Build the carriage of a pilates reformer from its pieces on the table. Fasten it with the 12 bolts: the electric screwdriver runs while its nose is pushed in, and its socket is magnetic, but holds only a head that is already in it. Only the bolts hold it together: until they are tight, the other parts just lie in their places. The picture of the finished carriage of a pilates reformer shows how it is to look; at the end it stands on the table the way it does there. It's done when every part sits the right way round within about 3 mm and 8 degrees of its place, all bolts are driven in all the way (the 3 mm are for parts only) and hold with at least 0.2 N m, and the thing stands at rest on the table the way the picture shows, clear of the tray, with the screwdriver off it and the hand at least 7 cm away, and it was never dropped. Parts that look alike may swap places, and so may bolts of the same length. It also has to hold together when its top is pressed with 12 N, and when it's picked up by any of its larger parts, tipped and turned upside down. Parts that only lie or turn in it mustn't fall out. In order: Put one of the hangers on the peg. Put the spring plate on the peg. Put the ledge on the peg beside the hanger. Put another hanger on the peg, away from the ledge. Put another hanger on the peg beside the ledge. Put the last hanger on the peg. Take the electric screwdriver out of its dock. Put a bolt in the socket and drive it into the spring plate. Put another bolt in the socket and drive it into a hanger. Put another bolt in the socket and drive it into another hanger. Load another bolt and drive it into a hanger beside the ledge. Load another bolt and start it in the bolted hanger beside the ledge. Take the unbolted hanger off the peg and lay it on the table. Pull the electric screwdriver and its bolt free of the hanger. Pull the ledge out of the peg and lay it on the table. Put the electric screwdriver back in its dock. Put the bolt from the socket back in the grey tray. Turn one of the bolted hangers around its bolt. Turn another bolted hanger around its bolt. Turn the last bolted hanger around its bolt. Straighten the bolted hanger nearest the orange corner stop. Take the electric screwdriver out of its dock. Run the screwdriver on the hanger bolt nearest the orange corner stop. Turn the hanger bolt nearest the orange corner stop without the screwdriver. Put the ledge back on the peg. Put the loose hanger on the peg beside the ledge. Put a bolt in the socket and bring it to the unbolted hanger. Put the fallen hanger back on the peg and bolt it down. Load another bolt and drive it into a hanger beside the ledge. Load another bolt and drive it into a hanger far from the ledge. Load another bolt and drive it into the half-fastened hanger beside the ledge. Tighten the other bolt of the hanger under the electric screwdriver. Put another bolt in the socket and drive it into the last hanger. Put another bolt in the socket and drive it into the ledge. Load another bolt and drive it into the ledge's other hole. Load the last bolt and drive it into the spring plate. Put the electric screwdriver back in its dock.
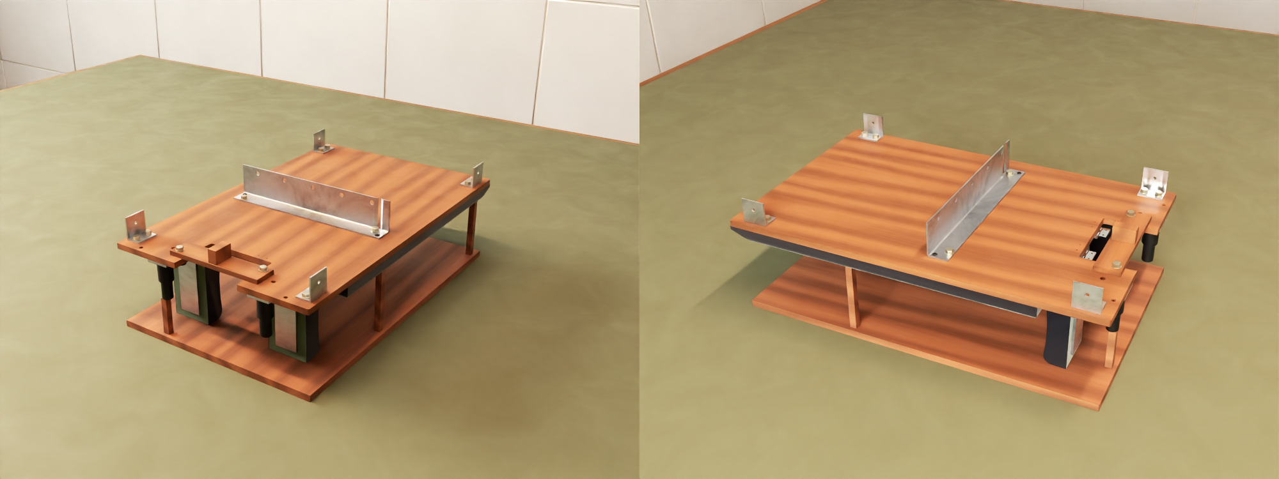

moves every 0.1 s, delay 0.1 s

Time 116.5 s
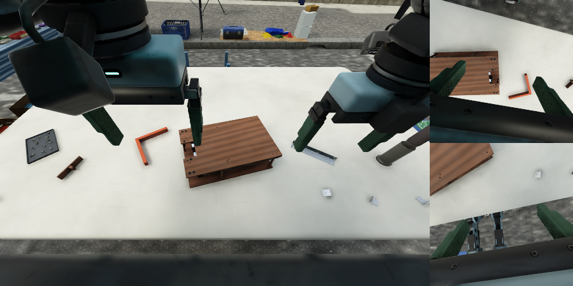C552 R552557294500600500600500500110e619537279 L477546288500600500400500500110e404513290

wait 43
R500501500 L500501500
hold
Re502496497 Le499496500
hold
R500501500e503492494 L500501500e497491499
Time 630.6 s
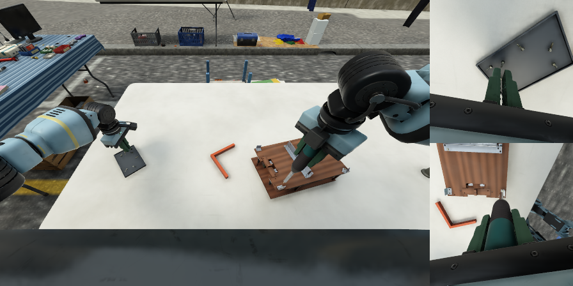C551 R561586310500600500550500413033e630543278 L401644360501600500486500401005e386569288

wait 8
R499499499
R497500498
R495501498
R495501498
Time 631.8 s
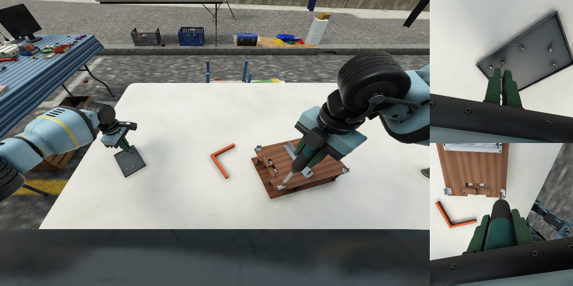C551 R560587309500600500550500413033e629544279 L401644360501600500486500401005e386569288

R495501497
R495501497
R496502498
R498503499
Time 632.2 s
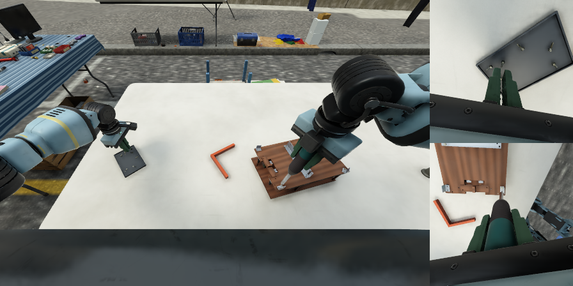C551 R558588308500600500550500413033e628544280 L401644360501600500486500401005e386569287

R500504500
R500504499
R500504499
R500504499
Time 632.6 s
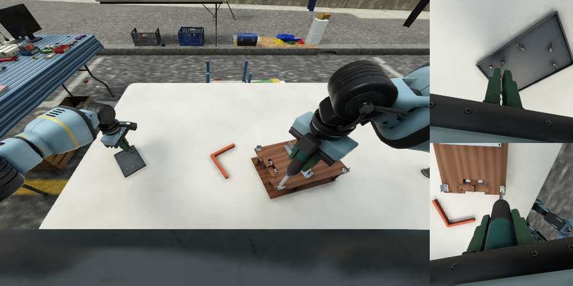C551 R558590308500600500550500413033e628545280 L401644360501600500486500401005e386569288

R500503499
R500503499
R501502499
R501502499
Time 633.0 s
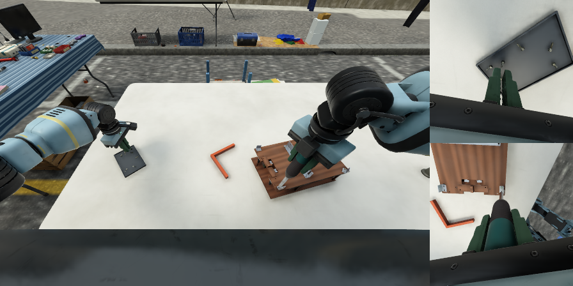C551 R558592308500600500550500413033e629546279 L401644360501600500486500401005e386569288

R500502500
hold
R499501500
R500501500
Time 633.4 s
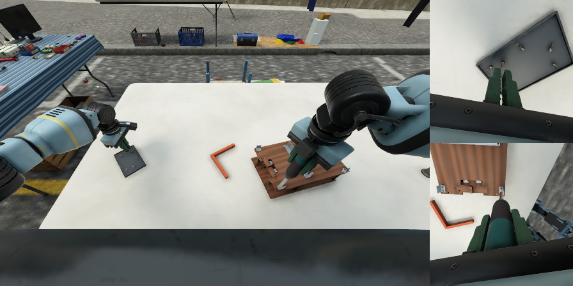C551 R558593308500600500550500413033e629546279 L401644360501600500486500401005e386569288

R500502500
R500499500
hold
hold
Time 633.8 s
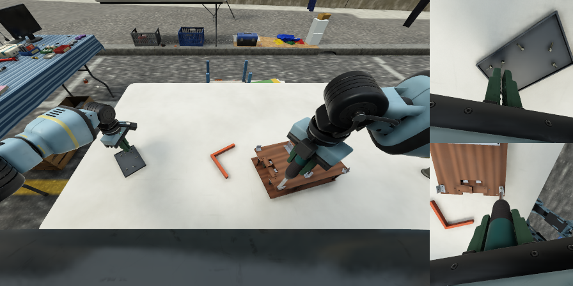C551 R558593308500600500550500413033e629547280 L401644360501600500486500401005e386569288

hold
hold
hold
hold
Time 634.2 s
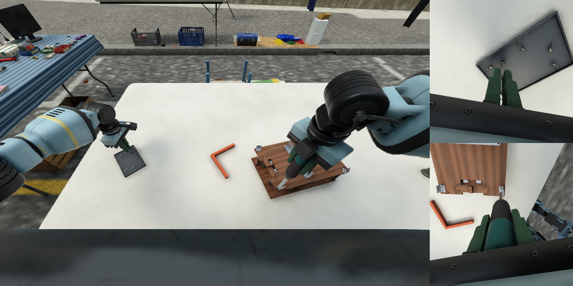C551 R558593308500600500550500413033e629547280 L401644360501600500486500401005e386569288

hold
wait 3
R499500500
hold
R500500500
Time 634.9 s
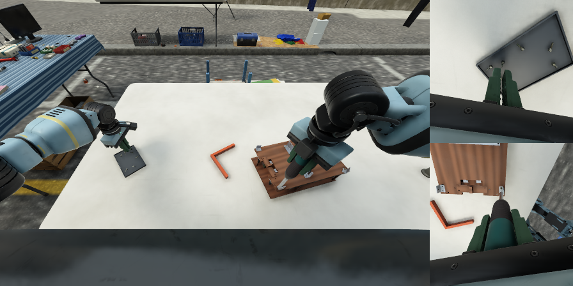C551 R558593308500600500550500413033e628547280 L401644360501600500486500401005e386568288

R501500501
hold
R501500500
R501500499
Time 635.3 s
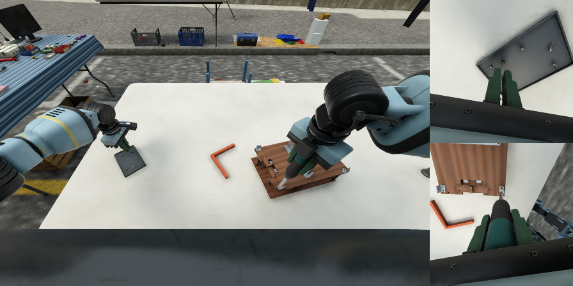C551 R558593308500600500550500413033e629547279 L401644360501600500486500401005e386569288

hold
R500500499
R499499499
hold
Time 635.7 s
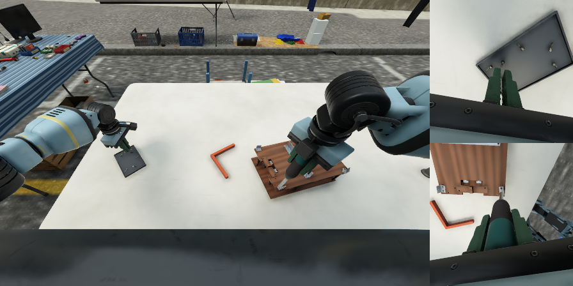C551 R558593307500600500550500413033e629547279 L401644360501600500486500401005e386569288

R498499500
R499500501
hold
R500499501
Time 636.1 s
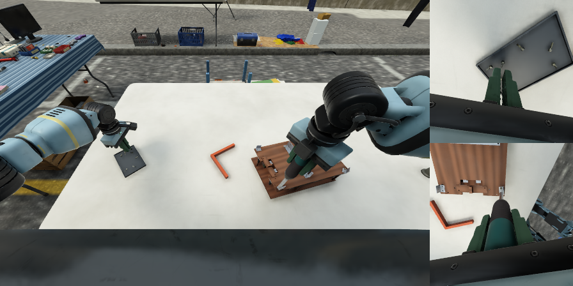C551 R558593308501600500550500413033e628547280 L401644360501600500486500401005e386569288

R501499501
hold
R500500499
hold
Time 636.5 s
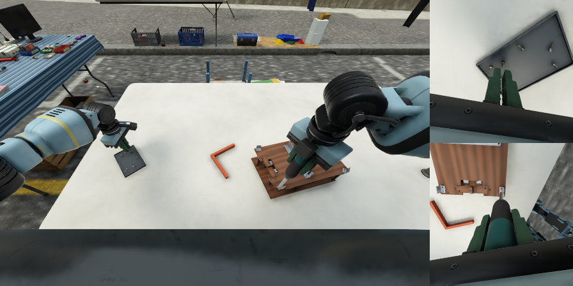C551 R558593308500600500550500413033e629547279 L401644360501600500486500401005e386569288

hold
hold
hold
hold
Re494538501
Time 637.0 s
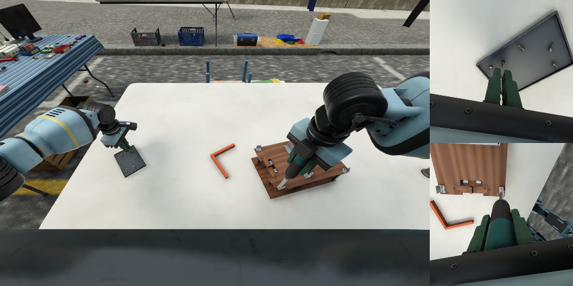C551 R558593308500600501550500414033e629547279 L401644360501600500486500401005e386569288

hold
R501501499
hold
hold
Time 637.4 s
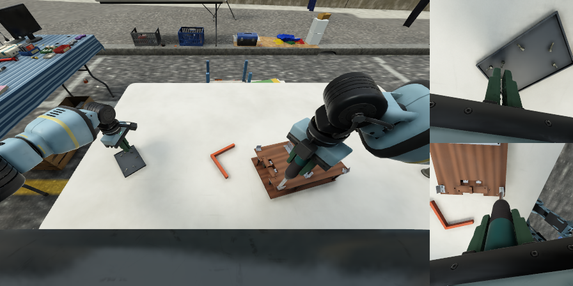C551 R558593308500600500550500413033e627557280 L401644360501600500486500401005e386569287

R499500500
R500501500
R500501500
R500501500
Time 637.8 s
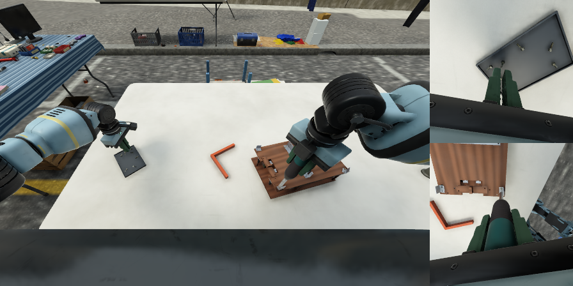C551 R558594308500600500550500413033e627557280 L401644360501600500486500401005e386569288

R500501500
R500501500
hold
hold
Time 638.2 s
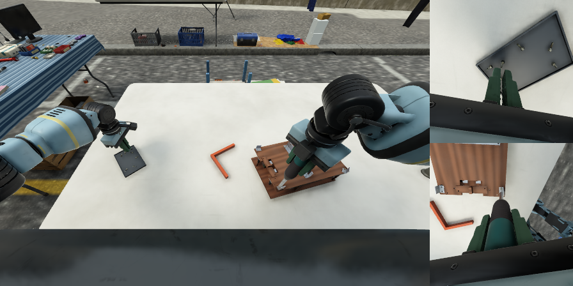C551 R558594308500600500550500413033e627557280 L401644360501600500486500401005e386569288

hold
hold
hold
hold
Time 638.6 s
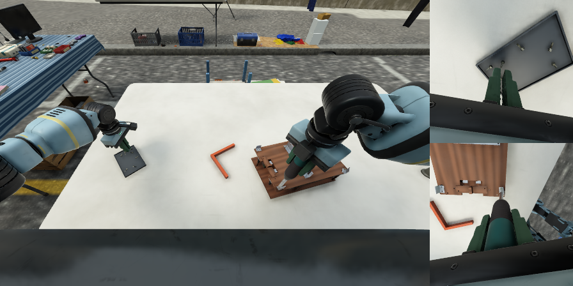C551 R558594308500600500550500413033e627557280 L401644360501600500486500401005e386569288

hold
hold
hold
Re496515500
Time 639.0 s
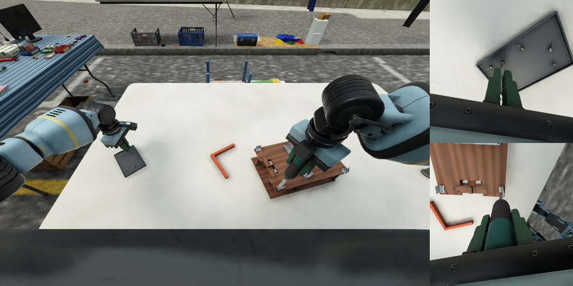C551 R558594308500600500550500413033e627557280 L401644360501600500486500401005e386569288

hold
hold
R499502500
R500506500
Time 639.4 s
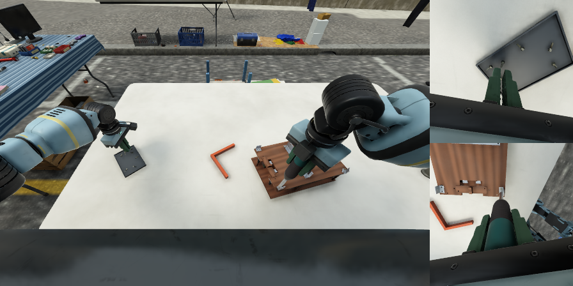C551 R558595308500600500550500413033e626561280 L401644360501600500486500401005e386569288

R500508500
hold
hold
hold
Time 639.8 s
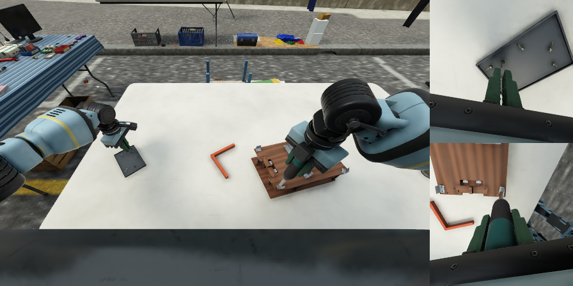C551 R558596308500600501550501413033e626562279 L401644360501600500486500401005e386569288

R501504499
hold
R501504500
hold
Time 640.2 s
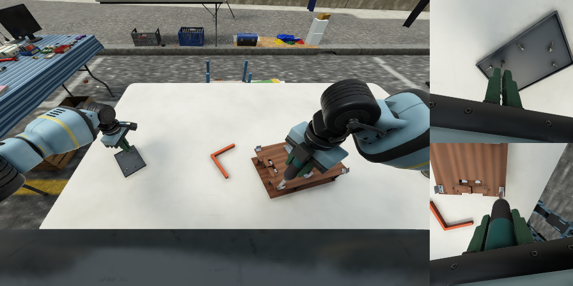C551 R558596308500600501550501413033e627562279 L401644360501600500486500401005e386569288

R500504500
hold
R501504499
R501504500
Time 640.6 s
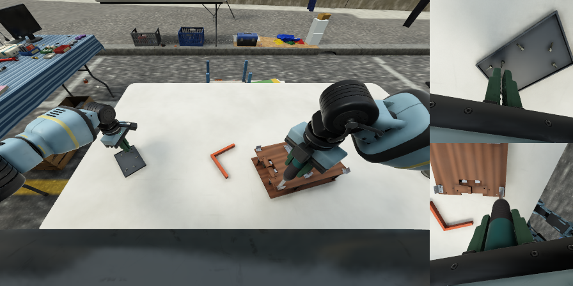C551 R558597308500600501550501413033e626562279 L401644360501600500486500401005e386569288

hold
hold
hold
hold
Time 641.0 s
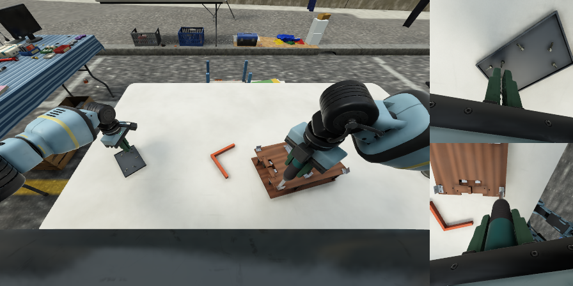C551 R558597308500600500550500413033e626562279 L401644360501600500486500401005e386569288

hold
Re496514499
R501501499
R501496500
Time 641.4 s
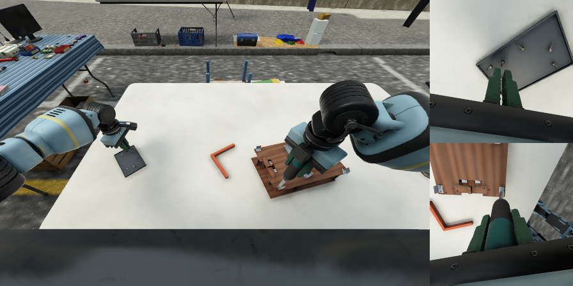C551 R558597308500600501550501414033e625565279 L401644360501600500486500401005e386569288

R501494500
R500497500
R500498500
R500500500
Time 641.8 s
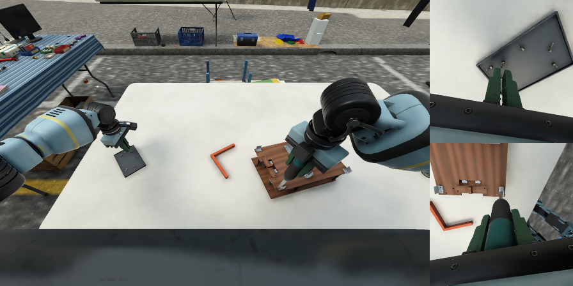C551 R558596308500600500550500413033e625565279 L401644360501600500486500401005e386568287

hold
R500501500
hold
hold
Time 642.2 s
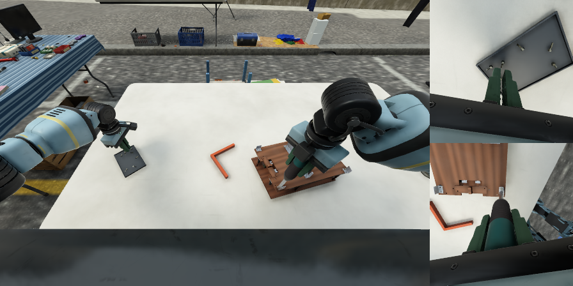C551 R558596308500600500550500413033e625565279 L401644360501600500486500401005e386569288

hold
R500500500
hold
hold
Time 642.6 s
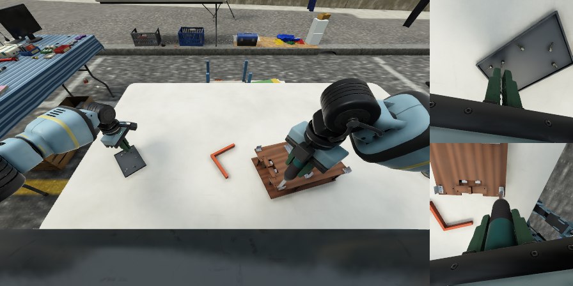C551 R558596308500600500550500413033e625565279 L401644360501600500486500401005e386569288

hold
Re498506501
hold
R499497500
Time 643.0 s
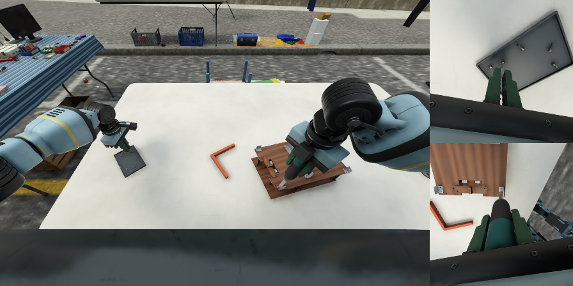C551 R558596308500600500550500413033e625566279 L401644360501600500486500401005e386569288

R500494500e501492501
R500494500
hold
hold
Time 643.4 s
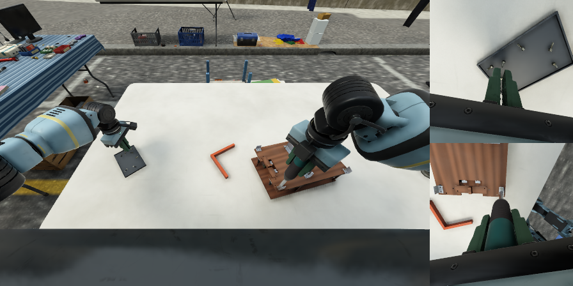C551 R558595307499600499550499413033e625565279 L401644360501600500486500401005e386569288

hold
hold
hold
R500499500e501496502
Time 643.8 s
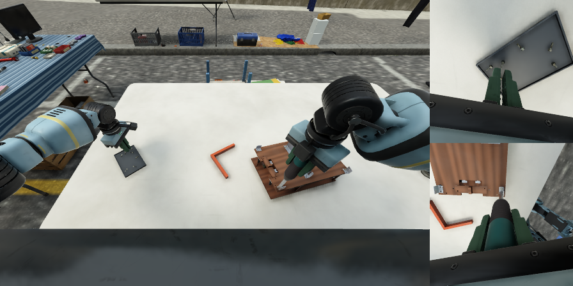C551 R558595308499600499550500413033e625565279 L401644360501600500486500401005e386569288

R498500500
R498499500e501493502
R499496500
Re503489500
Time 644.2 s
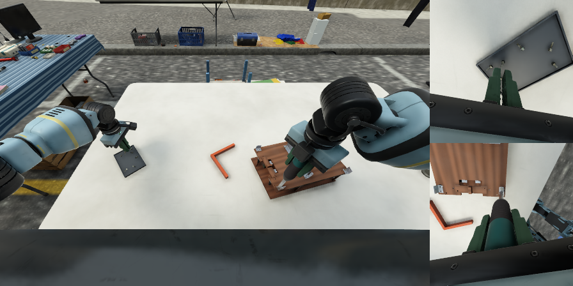C551 R557595307500600500550500413033e626562279 L401644360501600500486500401005e386568287

R501496500
R502495500e503490500
hold
R501497500
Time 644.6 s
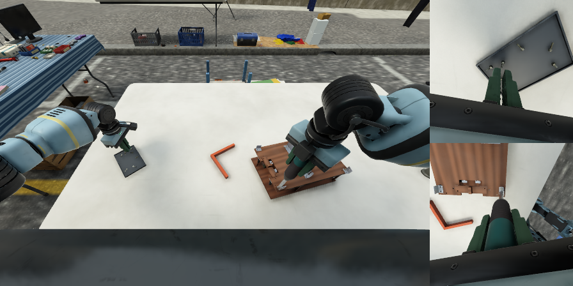C551 R558595307499600499550500413033e627559279 L401644360501600500486500401005e386569288

hold
hold
hold
hold
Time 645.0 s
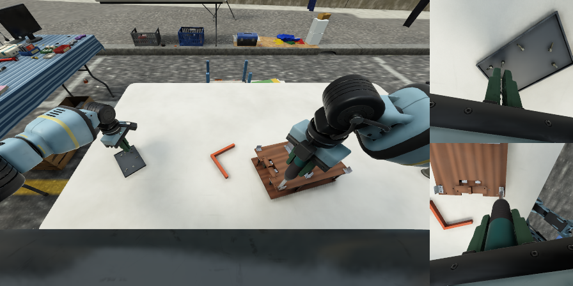C551 R558595307499600499550500413033e627559279 L401644360501600500486500401005e386569288

hold
R501499501e501496500
R503501501
hold
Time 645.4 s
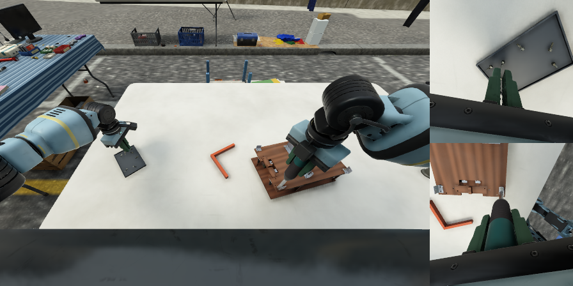C551 R558595308499600499550500414033e627558279 L401644360501600500486500401005e386568288

R503498501e501494501
R501497501
R500497501e500491502
R499497501
